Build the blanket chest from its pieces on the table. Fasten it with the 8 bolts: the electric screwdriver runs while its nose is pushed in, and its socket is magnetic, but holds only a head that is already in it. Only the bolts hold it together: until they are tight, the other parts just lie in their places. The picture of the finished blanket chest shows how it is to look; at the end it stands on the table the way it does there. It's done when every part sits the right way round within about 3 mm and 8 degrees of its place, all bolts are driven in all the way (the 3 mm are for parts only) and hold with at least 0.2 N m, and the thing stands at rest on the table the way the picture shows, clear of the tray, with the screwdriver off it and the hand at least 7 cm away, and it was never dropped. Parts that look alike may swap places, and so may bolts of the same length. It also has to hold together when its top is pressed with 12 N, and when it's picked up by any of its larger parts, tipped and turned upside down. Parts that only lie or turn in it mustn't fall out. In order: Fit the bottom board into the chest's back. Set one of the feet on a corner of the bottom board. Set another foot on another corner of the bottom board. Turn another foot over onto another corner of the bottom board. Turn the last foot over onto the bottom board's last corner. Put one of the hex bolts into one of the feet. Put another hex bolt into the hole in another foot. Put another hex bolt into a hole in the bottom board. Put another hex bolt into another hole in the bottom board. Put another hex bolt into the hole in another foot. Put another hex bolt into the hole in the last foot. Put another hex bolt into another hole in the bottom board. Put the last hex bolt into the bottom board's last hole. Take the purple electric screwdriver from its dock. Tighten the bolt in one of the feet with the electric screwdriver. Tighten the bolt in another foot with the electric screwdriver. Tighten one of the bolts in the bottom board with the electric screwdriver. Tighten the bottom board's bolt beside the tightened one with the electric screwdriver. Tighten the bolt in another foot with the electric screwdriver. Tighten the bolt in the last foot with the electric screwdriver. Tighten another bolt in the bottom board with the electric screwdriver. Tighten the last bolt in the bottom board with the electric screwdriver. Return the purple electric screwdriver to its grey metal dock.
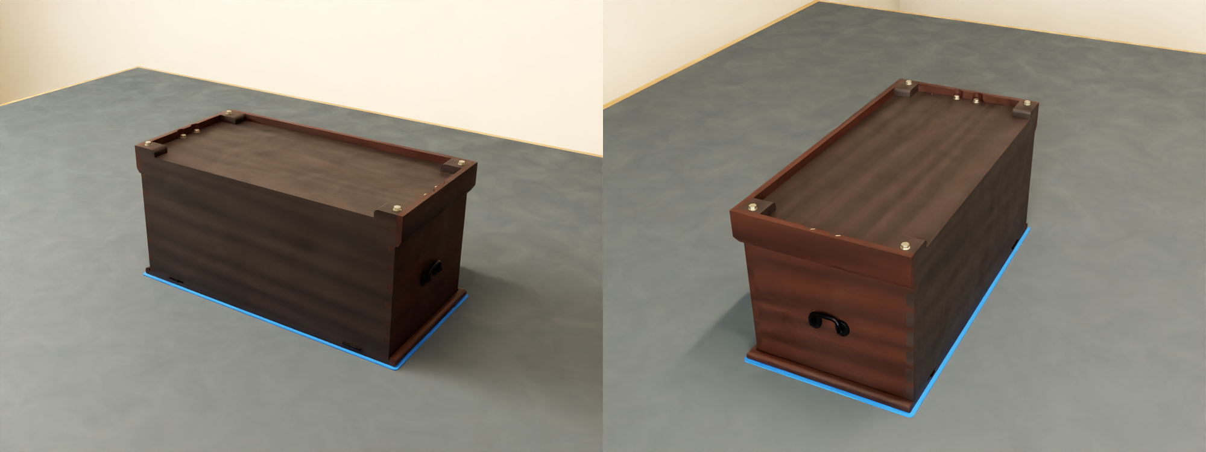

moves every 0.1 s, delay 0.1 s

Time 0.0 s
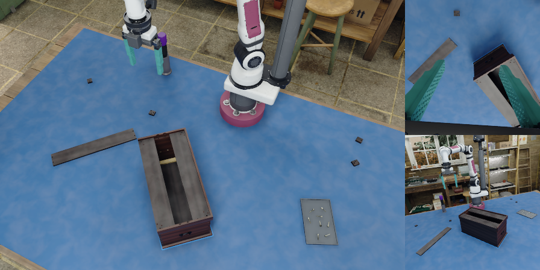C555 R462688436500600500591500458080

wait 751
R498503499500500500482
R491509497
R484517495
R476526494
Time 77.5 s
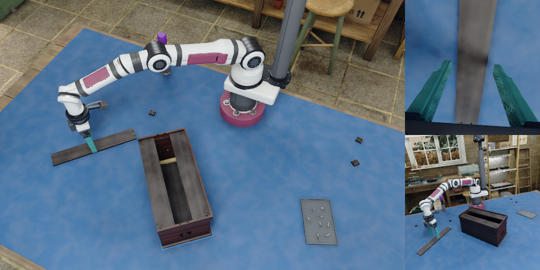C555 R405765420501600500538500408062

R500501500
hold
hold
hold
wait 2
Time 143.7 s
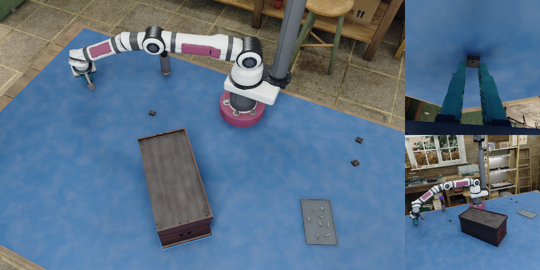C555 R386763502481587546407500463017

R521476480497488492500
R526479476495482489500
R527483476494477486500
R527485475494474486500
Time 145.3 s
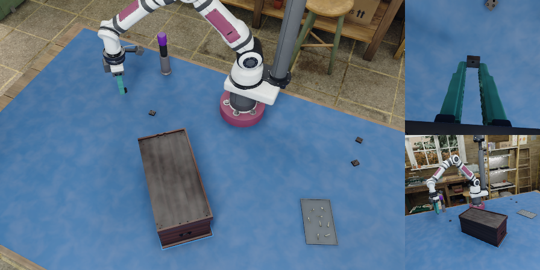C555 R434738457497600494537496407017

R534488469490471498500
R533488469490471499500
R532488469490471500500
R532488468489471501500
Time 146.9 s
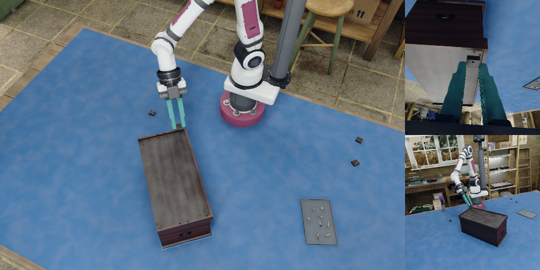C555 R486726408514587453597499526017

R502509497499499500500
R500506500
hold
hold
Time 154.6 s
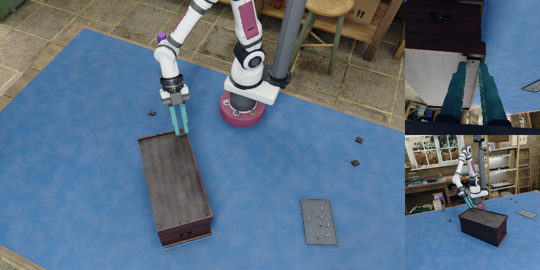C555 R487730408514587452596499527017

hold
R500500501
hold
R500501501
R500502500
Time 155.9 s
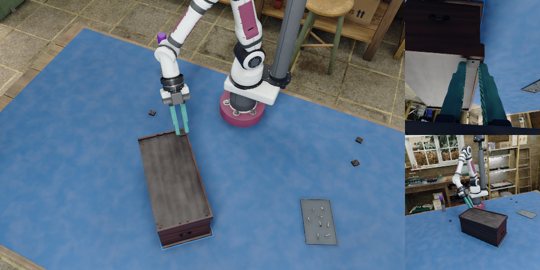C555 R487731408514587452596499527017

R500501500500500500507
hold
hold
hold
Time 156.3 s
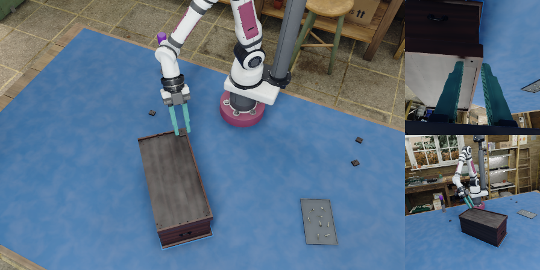C555 R488731408515587452596499527025

R498499500500500501500
hold
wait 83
R499500499
hold
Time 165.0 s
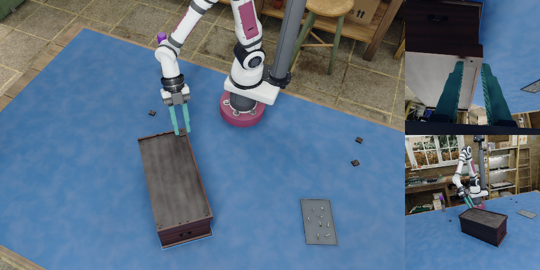C555 R488731408514587452596499527025

hold
hold
R500493499
R503484498500500500505
R515484493501498500500
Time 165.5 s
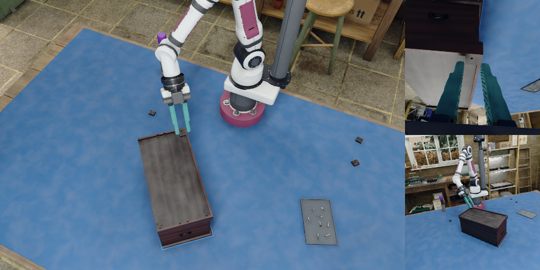C555 R488728408514587452596499527028

R529489486503496501500
R541496482505493501500
R548502482506491501500
R551506483506491502500
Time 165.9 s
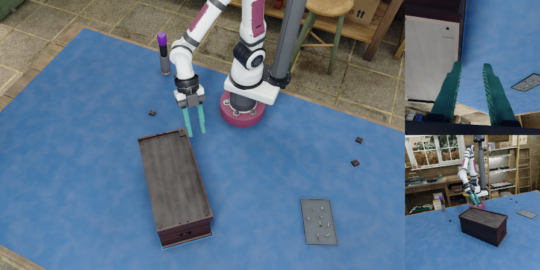C555 R504726402516590460593499535030

R553507484505491502500
R553508487505491502500
R553508489505491502500
R553509492504491501500
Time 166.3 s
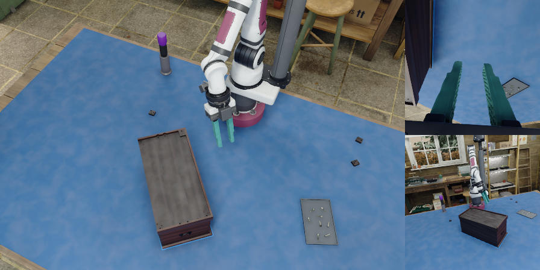C555 R527729396515594471588500547030

R553509494504491501500
R553509496505492501500
R553509498504492501500
R553509500504492501500
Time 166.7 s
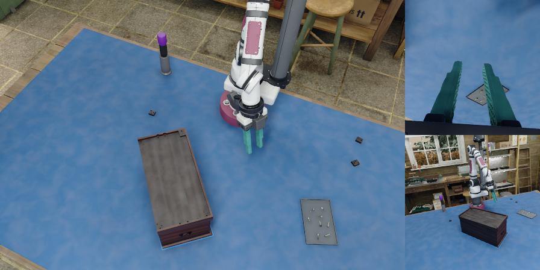C555 R549734395513597479582501557030

R554508501504492502500
R555509503505492502500
R555510506505492501500
R554511509504492501500
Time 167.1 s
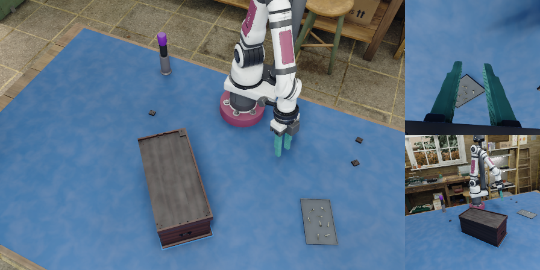C555 R571738396509599487576501565030

R554511510504492502500
R554511511505492502500
R552511513505492502500
R551512515504492502500
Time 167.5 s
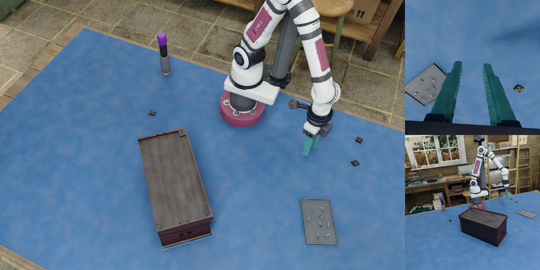C555 R593742401504600494568501574030

R550512516504492502500
R550512518504493502500
R550513520503494502500
R549514522502496500500
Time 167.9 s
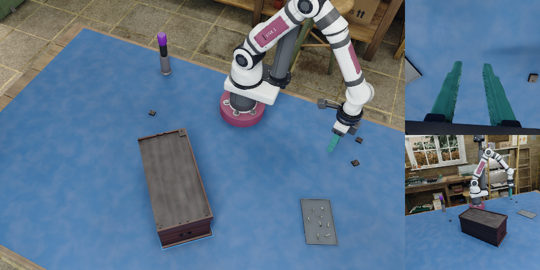C555 R614747408499600499560502580030

R547515524502498499500
R544517525
R541518525
R536517525
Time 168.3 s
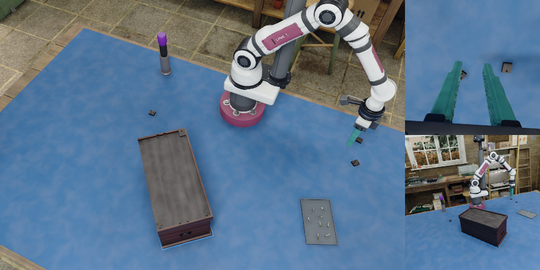C555 R633754419498600500559501581030

R531515522
R524515518
R518517513
R511516508
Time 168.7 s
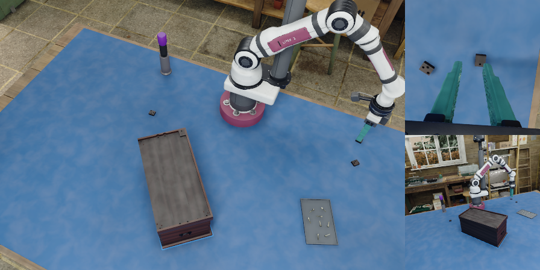C555 R644761426499600500559501581030

R504514504
R500509502
hold
R500501500
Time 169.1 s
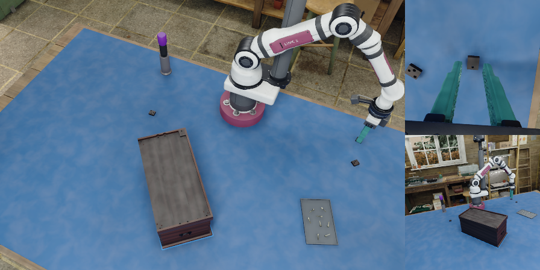C555 R645765428499600500559500581030

hold
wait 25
R501502500
R502505500
R502506500
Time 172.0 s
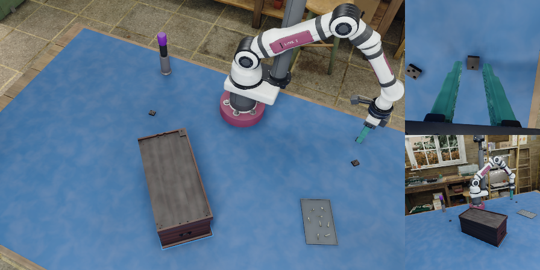C555 R645765427500600500559500581030

R501506500
R500505500
R500504500
hold
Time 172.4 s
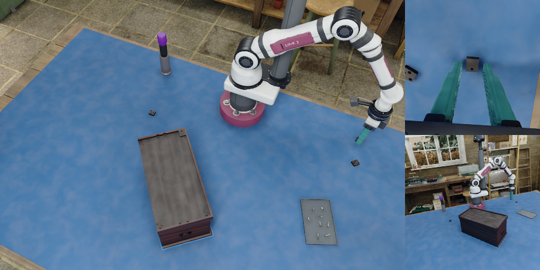C555 R645768427499600500558500581030

R500501500
hold
hold
R500500500500500500470
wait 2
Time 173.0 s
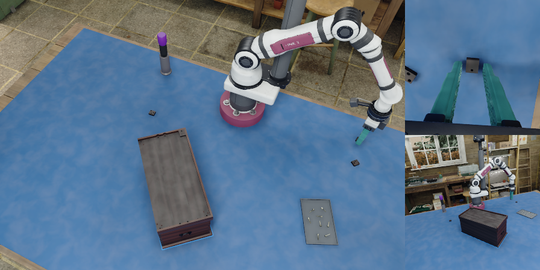C555 R645768427500600500559500581030

hold
hold
hold
hold
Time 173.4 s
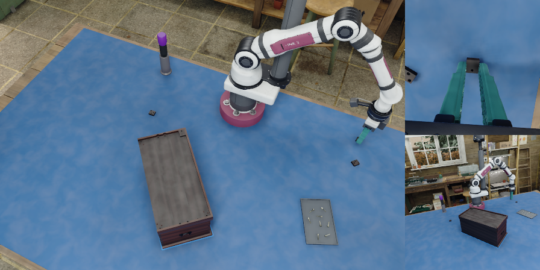C555 R645768427500600500559500581018

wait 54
R500499500
R499492500
R498483498
R487477491500502500500
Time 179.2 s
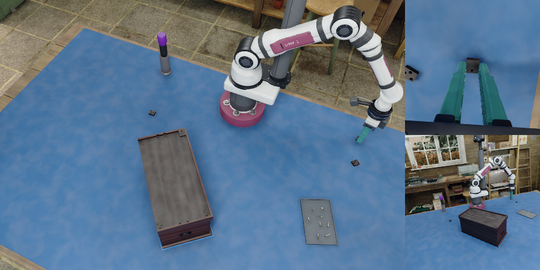C555 R645765427500600500559500581018

R474477484500503501500
R465479478500505501500
R460481474500508501500
R458483473500509501500
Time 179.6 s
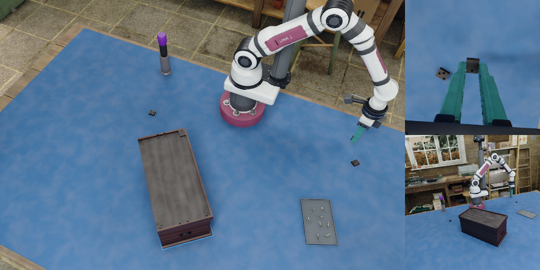C555 R631755418501600501565499576018

R457484474499509502500
R456485475499509502500
R456486474499508501500
R455486474500508501500
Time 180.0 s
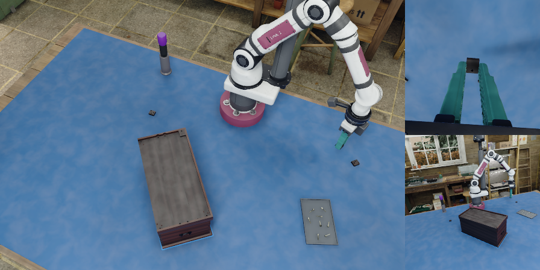C555 R615749409501600500573499568018

R454486475500508502500
R454486475499508502500
R454486475499508502500
R454486474499508502500
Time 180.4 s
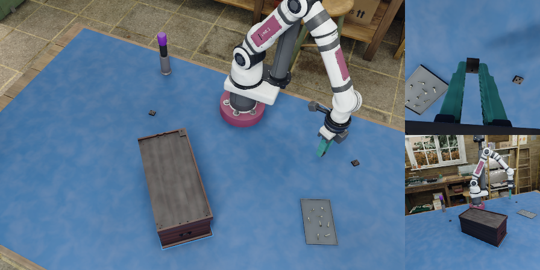C555 R594743396501600500581499558018

R454487472500508502500
R454488472500508502500
R455488472499508501500
R455488472499508501500
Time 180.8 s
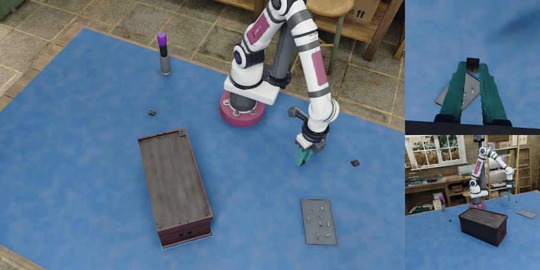C555 R575737384501600500587499548018

R455489472499508502500
R456489472499508502500
R456490473499508502500
R455490473500507501500
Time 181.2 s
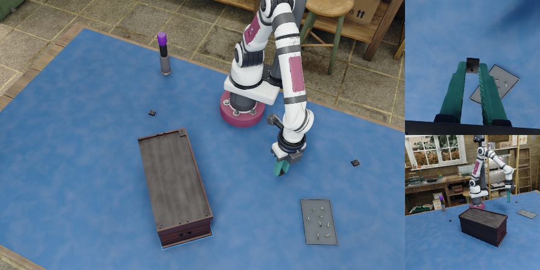C555 R556732373501600500593499538018

R454489473500507501500
R453490473499507501500
R453491473499506502500
R453493473499504502500
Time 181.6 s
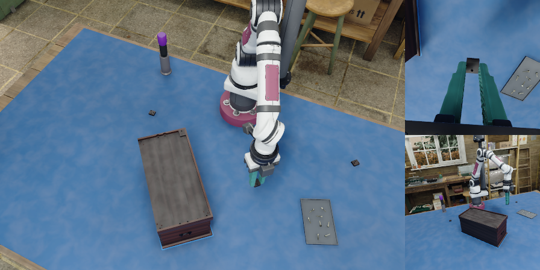C555 R539728362501600500596499530018

R454494473499503501500
R456495474
R458495477
R462497479
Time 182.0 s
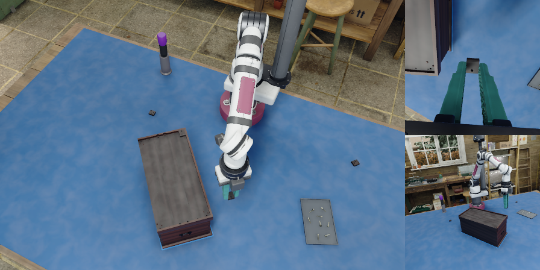C555 R518725350501600500596499526018

R466500481
R472505485
R479508488
R488510493
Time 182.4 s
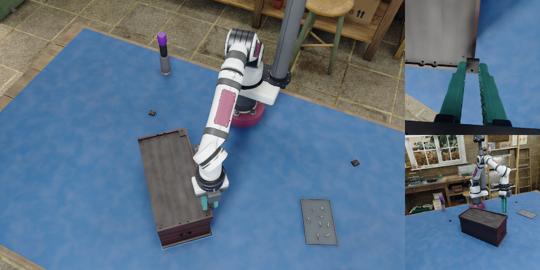C555 R506726344501600499597499526018

R496511498
R500508500
hold
hold
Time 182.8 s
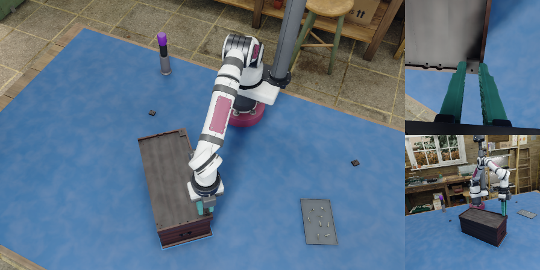C555 R505729343500600499597500526018

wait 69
R500502499
R501504499
R501504499
R500504500
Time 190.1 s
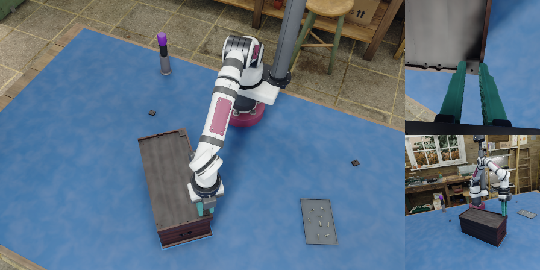C555 R506731343500600499596500526018

hold
R500501500
R501500499
R502500499
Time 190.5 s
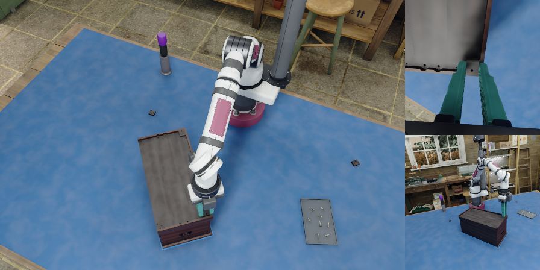C555 R506731343500600499597500526018

hold
R501500500
R501501500
R501502499
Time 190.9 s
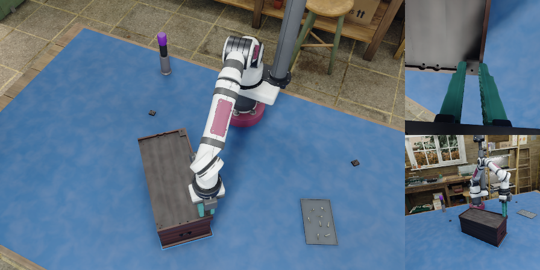C555 R506731343500600499596500526018

hold
R501502499
hold
hold
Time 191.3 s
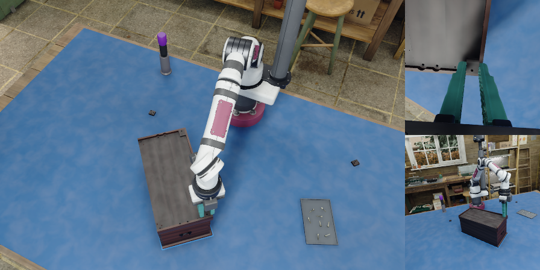C555 R506732342500600499597500526018

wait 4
R501500500500500500514
R501500500500500500506
hold
hold
hold
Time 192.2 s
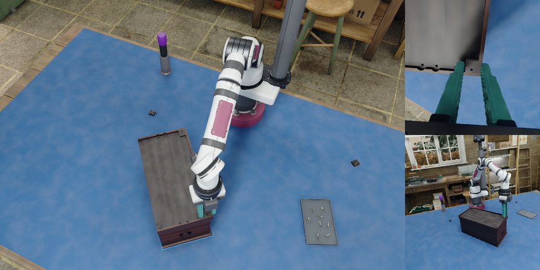C555 R506732342500600499597500526024

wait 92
R500497500
R500487500
R498478505500502499507
R492474517502505498500
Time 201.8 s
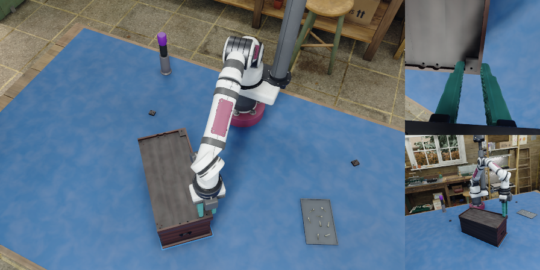C555 R506728343500600499597500526024

R487475530505511495500
R483481540508518492500
R480487546510524490500
R479492549510526489500
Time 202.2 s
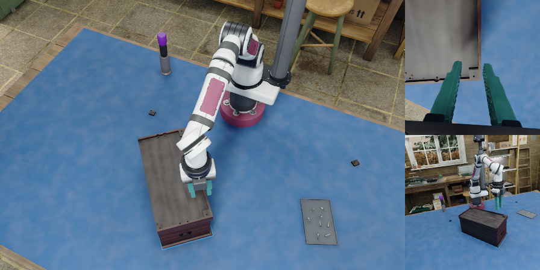C555 R500719356509599505599491506031

R479496550511526489500
R479500550511525489500
R478503549511524490500
R477504549510523490500
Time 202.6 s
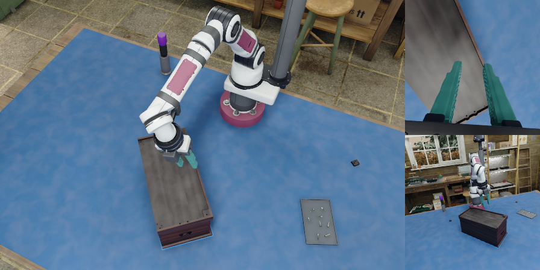C555 R491718377528595511591477467031

R478505548510523490500
R478507547510522490500
R479509547510522491500
R480510549510522491500
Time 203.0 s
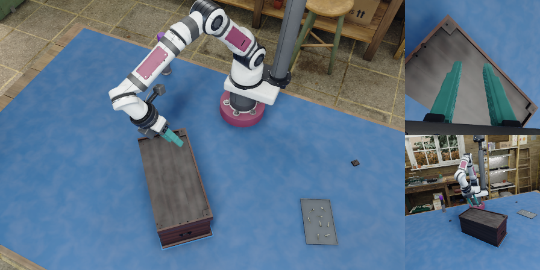C555 R481720397546588511571471436031

R481511549510522491500
R482513548510522490500
R482514548510522490500
R482516548509522491500
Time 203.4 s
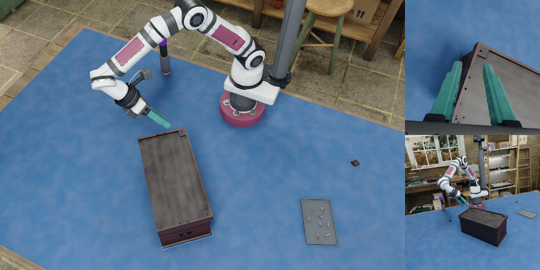C555 R473725417561579504541473413031

R482519547509522491500
R482521544510522491500
R482523543510522491500
R483525542510523490500
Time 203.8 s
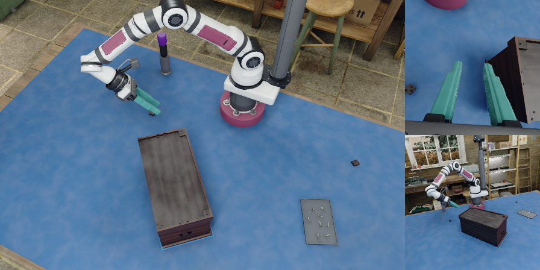C555 R464732436570571492507482402031

R484529539509523490500
R487533534509521492500
R490535529508517493500
R492535523505512495500
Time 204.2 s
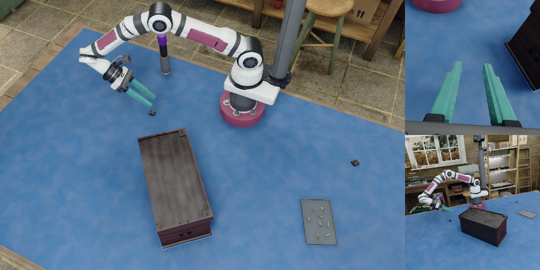C555 R458745452575562476473495404031

R494533517503507498500
R496529509502503500500
R498524503
R499518501
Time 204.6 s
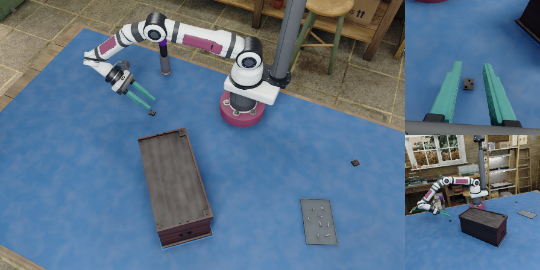C555 R456758458575560472465500407031

R499512501
R499506500
R500502500
hold
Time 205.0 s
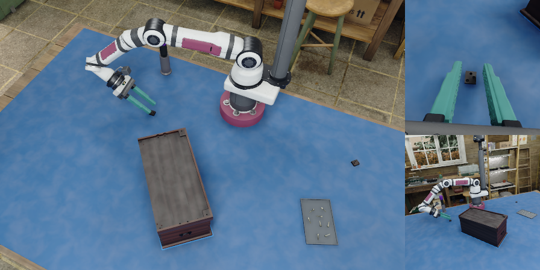C555 R455762458575560472465500406031

R500500500500501500500
hold
hold
hold
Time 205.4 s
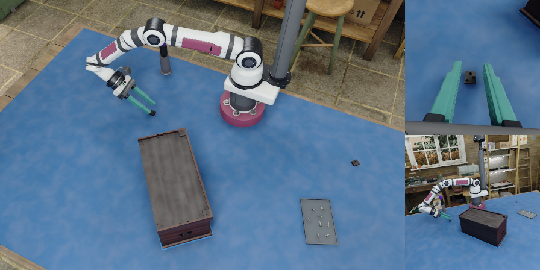C555 R455762458574560471464500407031

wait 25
R499504501
R499508502
R499509501
R500509500
R500508500
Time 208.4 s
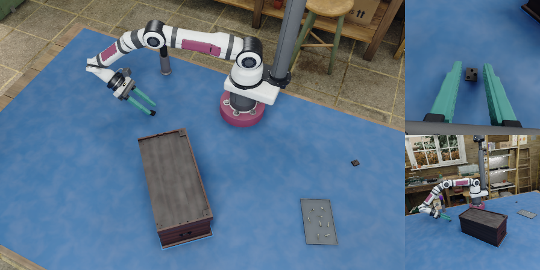C555 R455765458574560471464500407031

R500506500
R500505500
R500503500
hold
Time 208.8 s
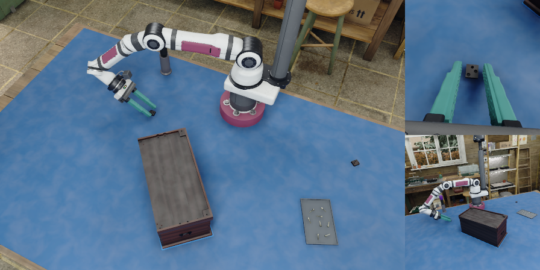C555 R455768458574560471464500407031

R500501500
hold
hold
R500500500500500500469
